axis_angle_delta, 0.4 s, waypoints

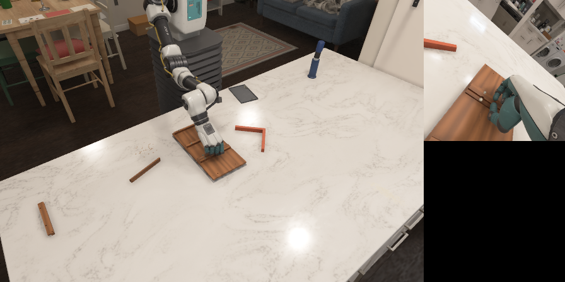R 693 -341 26, 1 2 -100, 100 -2 1, 0, tips 18 35 106, 19 55 108, 6 44 66, -10 41 59, -21 41 54. Base. Camera 1349 -841 832, -60 44 -67, 60 80 -1

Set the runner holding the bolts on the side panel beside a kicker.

position: 0.0 0.0 0.0; gripper: 0.2; thumb: 0.0 -0.2 0.0; index: 0.0 0.2 0.0; middle: 0.0 0.0 0.1; ring: 0.0 0.0 0.0; little: 0.1 -0.1 0.1
base: 0.0 0.0 0.0
